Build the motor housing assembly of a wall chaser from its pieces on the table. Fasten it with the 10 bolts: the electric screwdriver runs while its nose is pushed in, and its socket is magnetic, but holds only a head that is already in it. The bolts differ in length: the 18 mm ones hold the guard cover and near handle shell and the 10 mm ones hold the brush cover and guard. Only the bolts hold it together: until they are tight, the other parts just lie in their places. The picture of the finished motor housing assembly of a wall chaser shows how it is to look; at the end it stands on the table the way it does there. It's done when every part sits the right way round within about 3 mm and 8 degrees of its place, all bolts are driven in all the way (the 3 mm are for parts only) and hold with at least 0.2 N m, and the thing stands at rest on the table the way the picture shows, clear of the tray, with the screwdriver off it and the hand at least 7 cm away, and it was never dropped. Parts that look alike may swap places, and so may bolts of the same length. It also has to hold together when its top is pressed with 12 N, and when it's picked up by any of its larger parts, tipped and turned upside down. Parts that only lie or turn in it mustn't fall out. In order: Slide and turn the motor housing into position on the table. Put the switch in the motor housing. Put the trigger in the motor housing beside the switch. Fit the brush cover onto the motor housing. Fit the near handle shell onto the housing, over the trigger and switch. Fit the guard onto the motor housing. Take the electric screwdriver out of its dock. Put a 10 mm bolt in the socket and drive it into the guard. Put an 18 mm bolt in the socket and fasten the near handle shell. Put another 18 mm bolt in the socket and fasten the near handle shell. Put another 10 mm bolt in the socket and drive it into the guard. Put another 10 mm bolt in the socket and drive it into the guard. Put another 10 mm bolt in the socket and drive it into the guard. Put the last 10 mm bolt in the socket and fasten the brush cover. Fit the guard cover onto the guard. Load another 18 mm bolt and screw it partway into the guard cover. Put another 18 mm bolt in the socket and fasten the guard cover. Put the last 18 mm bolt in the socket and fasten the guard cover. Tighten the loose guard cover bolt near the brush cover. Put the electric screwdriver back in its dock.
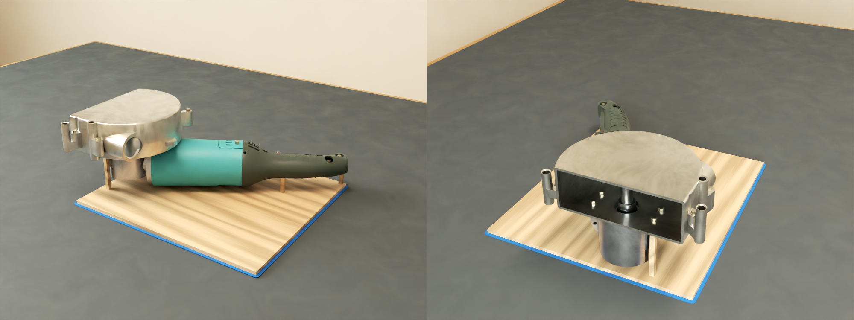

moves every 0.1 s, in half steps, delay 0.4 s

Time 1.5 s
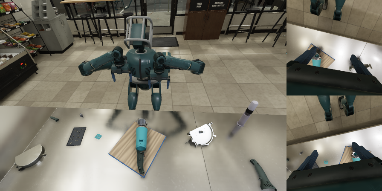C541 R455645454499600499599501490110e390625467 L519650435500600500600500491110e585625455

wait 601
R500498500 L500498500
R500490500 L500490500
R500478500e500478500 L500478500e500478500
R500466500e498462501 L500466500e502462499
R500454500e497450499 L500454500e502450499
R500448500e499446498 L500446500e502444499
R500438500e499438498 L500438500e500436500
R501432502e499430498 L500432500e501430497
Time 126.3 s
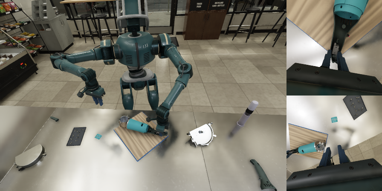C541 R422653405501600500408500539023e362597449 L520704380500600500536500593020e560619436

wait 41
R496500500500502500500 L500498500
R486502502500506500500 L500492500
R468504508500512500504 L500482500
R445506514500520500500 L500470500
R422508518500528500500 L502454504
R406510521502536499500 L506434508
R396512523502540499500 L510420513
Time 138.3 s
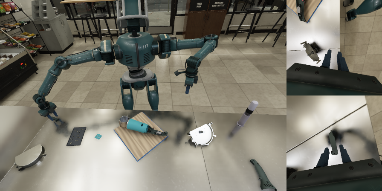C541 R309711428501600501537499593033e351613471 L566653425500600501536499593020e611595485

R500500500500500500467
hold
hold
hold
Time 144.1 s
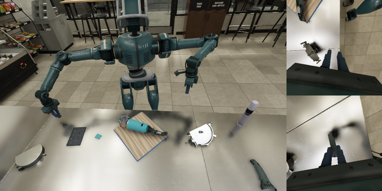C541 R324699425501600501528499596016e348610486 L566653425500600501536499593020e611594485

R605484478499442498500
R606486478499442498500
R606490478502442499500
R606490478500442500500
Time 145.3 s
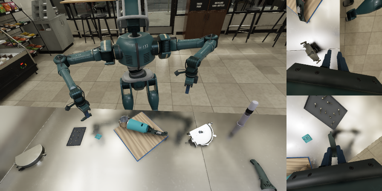C541 R391690412500600501421500561016e351610470 L566653425500600501536499593020e611595485

R607496479500444500500
R605498480498444501500
R607498479497442499500
R605500480499444498500
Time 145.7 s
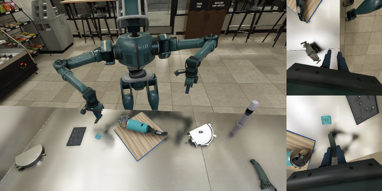C541 R413688408500600501402500522016e358611453 L566653425500600501536499593020e611595485

R605498478500444500500
R604496477498442501500
R604498477497442499500
R606502478499444498500
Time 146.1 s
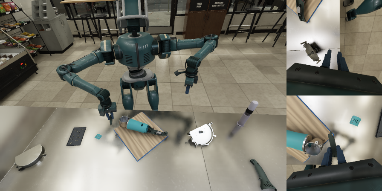C541 R436688403500600500402500480016e372612436 L566653425500600501536499593020e611595485

R607502479500444500500
R607500479500446500500e601500467
R607502479497452499500
R611504478497458499500
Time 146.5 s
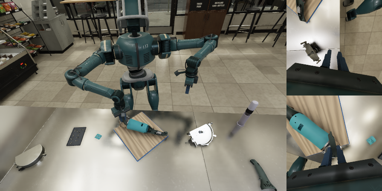C541 R458688399499600500419500441016e390614424 L566653425500600501536499593020e611595485

R606506478499470498500
R597508477500482500500
R586512481498492501500
R577516485
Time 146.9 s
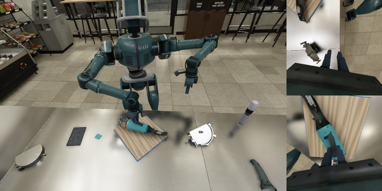C541 R481688394499600500447500415016e412615417 L566653425500600501536499593020e611595485

R558522487499500498500
R542528492
R526530495
R514528496
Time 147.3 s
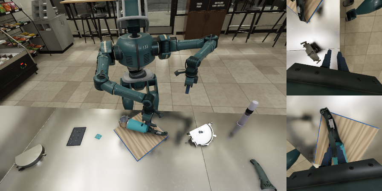C541 R502690390499600500462500408016e434618416 L566653425500600501536499593020e611595485

R504522498
R500516500
R498508501
hold
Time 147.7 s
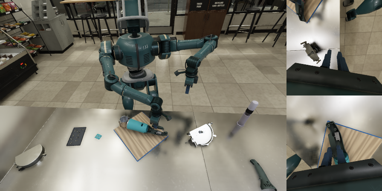C541 R512695388499600500462500408016e446622419 L566653425500600501536499593020e611595485

hold
R500500500
hold
hold
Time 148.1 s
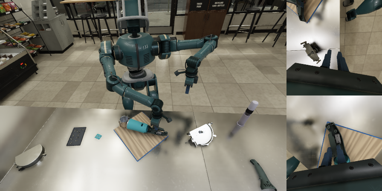C541 R512699388499600500462500408016e447624420 L566653425500600501536499593020e611595485

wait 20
R500502500
R501506502
R501508502
R501508502
R500506500
hold
hold
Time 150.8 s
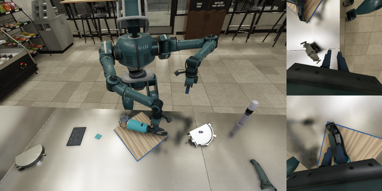C541 R512699388499600500462500408016e447625420 L566653425500600501536499593020e611595485

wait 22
R502504499
hold
hold
hold
hold
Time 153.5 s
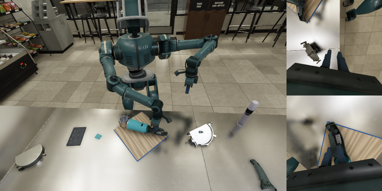C541 R512700388499600500462500408016e448625421 L566653425500600501536499593020e611595485

R501504497
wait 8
R501502497
hold
hold
hold
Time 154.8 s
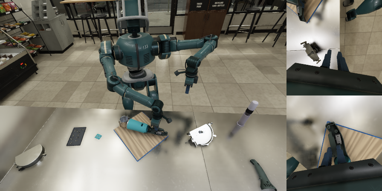C541 R512700388499600500462500408016e448625421 L566653425500600501536499593020e611595485

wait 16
R501502497
R501504497
R499508498
R499510498
R500512500
R500510500
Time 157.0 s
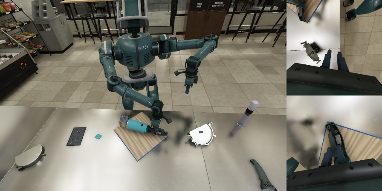C541 R512701388499600500462500408016e448626421 L566653425500600501536499593020e611595485

R502512499
R502512499
R502510499
R500496500
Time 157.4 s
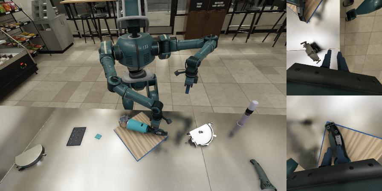C541 R512703388499600500462500408016e449626421 L566653425500600501536499593020e611595485

hold
R502496499
hold
hold
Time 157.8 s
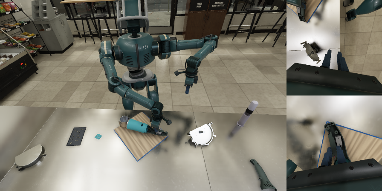C541 R512704388499600500462500408016e449628422 L566653425500600501536499593020e611595485

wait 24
R500504500
R500506500
R500508500
R500506500
hold
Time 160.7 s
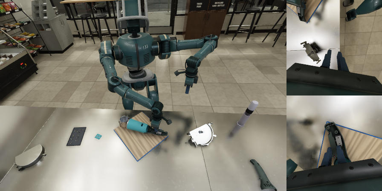C541 R512704388499600500462500408016e449627421 L566653425500600501536499593020e611595485

hold
hold
hold
hold
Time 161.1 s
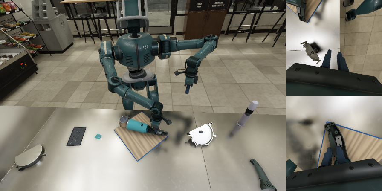C541 R512705388499600500462500408016e449628422 L566653425500600501536499593020e611595485

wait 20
R500502500500500500514
R500502500500500500506
hold
hold
hold
hold
hold
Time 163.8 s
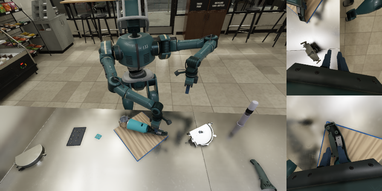C541 R512705388499600500462499408022e449628422 L566653425500600501536499593020e611595485

hold
R500502500
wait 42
R500496500
R499490498
R496476500
R491464500
R474454501
R455452498500500500503
R432456496
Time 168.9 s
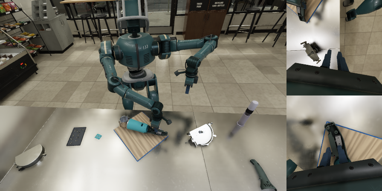C541 R512703388499600500462499408022e449627421 L566653425500600501536499593020e611595485

R414464495500500500504
R397474497
R390484500503502501503
R387490499
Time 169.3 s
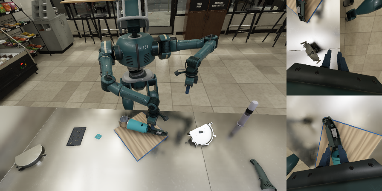C541 R505694388500600499462499408025e441622418 L566653425500600501536499593020e611595485

R389494498503502501503
R389498498
R389502498500500500504
R386504497500500500500
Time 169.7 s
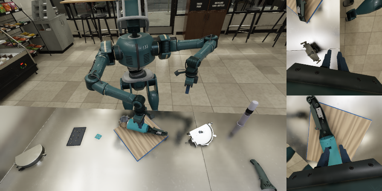C541 R484689387500600500461499408032e420617416 L566653425500600501536499593020e611595485

R386506495503502501503
R388508496
R388512496502502499503e430494543
R391516497 Le500500500
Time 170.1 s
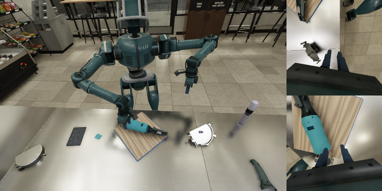C541 R460688387500600500460500408039e399615420 L566653425499600501536499593020e611595485

R393522496
R397532497501500502500e454506539
R406534492
R421542495
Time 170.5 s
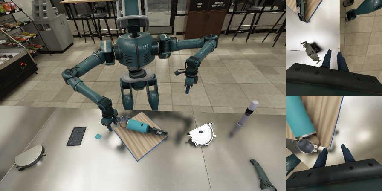C541 R437690386500600501459501409045e382614429 L566652425500600501536499593020e611595485

R437546496500502500505
R457546498
R473544499
R487540500501500502497
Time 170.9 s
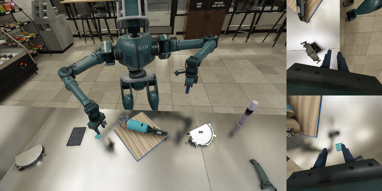C541 R416697385500600501459501409045e371615437 L566653425500600501536500593020e611595485

R496532500
R500522500
R500512500
R500506500
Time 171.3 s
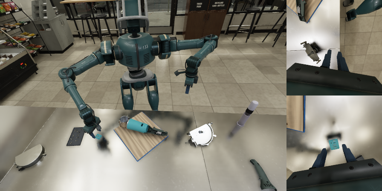C541 R407707384500600501458501409049e369619440 L566653425500600501536499593020e611595485

hold
hold
hold
hold
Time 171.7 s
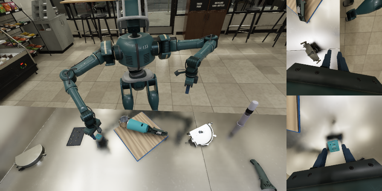C541 R407711384499600502458501409047e370621439 L566653425500600501536499593020e611595485

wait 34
R500502500497500499500
R500504500
R501508502
R501512502
R500512500
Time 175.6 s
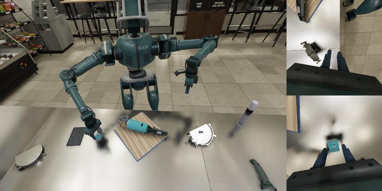C541 R407711384499600501458501409047e370621439 L566653425500600501536499593020e611595485

R500508500
hold
hold
R500500500500500500460
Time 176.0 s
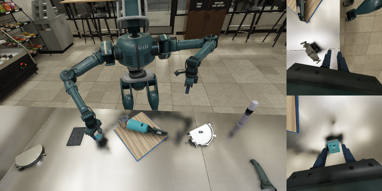C541 R407713385500600501458500409047e370622439 L566653425500600501536499593020e611595485

R500500500500500500460
R500500500500500500460
R500500500500500500463
hold
hold
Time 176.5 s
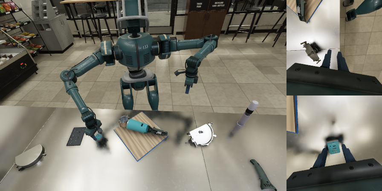C541 R407713385500600500458500409046e371622439 L566653425500600501536499593020e611595485

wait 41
R500494500
R500488500
R502476499
R505464502500502500500
R514450502498506501500
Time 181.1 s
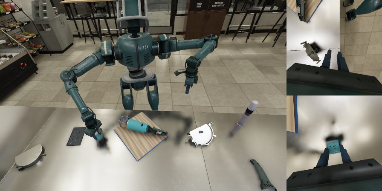C541 R407713385500600500458500409034e371622439 L566653425500600501536499593020e611595485

R528444505498512501500
R546442510496524500500e500474496
R563444513494536501500
R579450514494548501500
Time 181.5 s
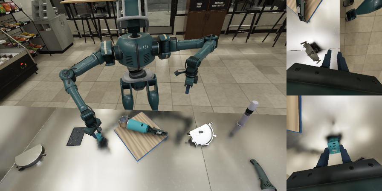C541 R408709385500600500458500409034e369620440 L566653425500600501536499593020e611595485

R592458513491556500500
R596464513489562501500
R602468515488562499500
R605476518489562496500e556496454
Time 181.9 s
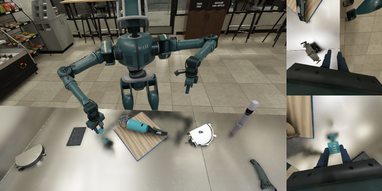C541 R417697386499600497443497418034e369615439 L566653425500600501536499593020e611595485

R605480518489562494500 Le500502500
R603482519489562494500
R605482518488562492500
R604490516488562492500
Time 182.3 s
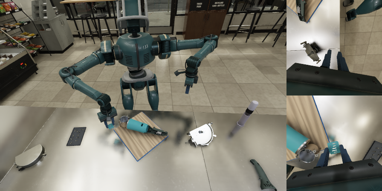C541 R437688390496599490414492449034e377614432 L566653425500600501536499593020e611595485

R605492513486560493500
R601498513488552492500
R594504514490542492500
R579512510493528494500
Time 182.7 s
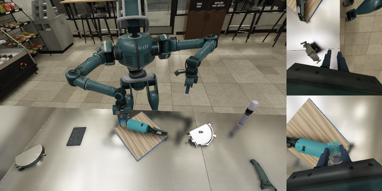C541 R459685394495598483401493492034e392614423 L566653425500600501536499593020e611595485

R563520504497516497500
R544530500
R527536496499502498500
R510534493
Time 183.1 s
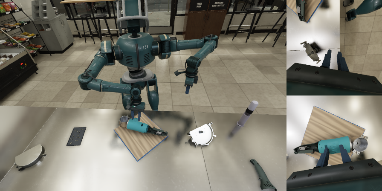C541 R481684397492597477404499530034e411617417 L566653425500600501536499593020e611595485

R499528494
R497520495
R498512496
hold
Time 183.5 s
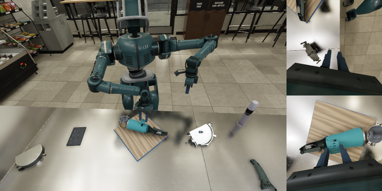C541 R491690397492597476407501537034e422622416 L566653425500600501536499593020e611595485

hold
hold
hold
hold
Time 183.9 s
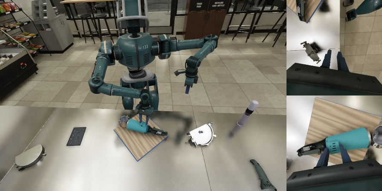C541 R491694396492597476407501537034e423624417 L566653425500600501536499593020e611595485

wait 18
R500502500
hold
R499506498
R499508498
R500508500
R502506499
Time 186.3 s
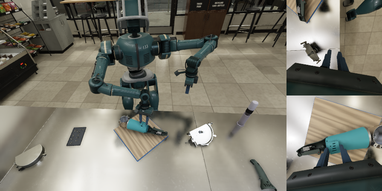C541 R491695396492597476407501537034e423624417 L566653425500600501536499593020e611595485

R501506497
R499506498
R500500500
hold
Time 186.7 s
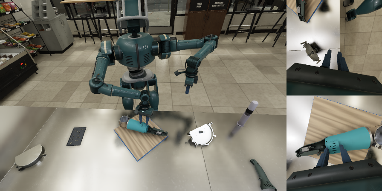C541 R491696396492597476407501537034e423625417 L566653425500600501536499593020e611595485

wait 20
R500500500500500500515
R500500500500500500506
hold
hold
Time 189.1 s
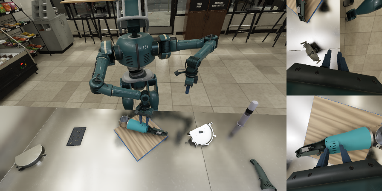C541 R491696396492597476407501537034e423625417 L566653425500600501536499593020e611595485

hold
hold
hold
hold
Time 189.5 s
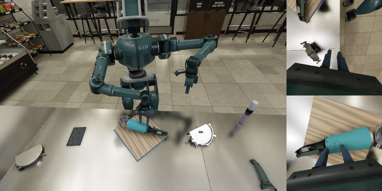C541 R491696396492597476407501537040e423625417 L566653425500600501536499593020e611595485

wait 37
R500496500
R501492502
R503478505
R502466508
R495448513502500499500
R486434517
R472424520505500497500
R458422519508500498500
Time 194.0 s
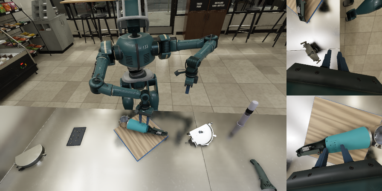C541 R491694396492597476407501537040e423624417 L566653425500600501536499593020e611595485

R439426517510500498500
R425432514510500498500
R412442514510500498500
R404452511512500497500
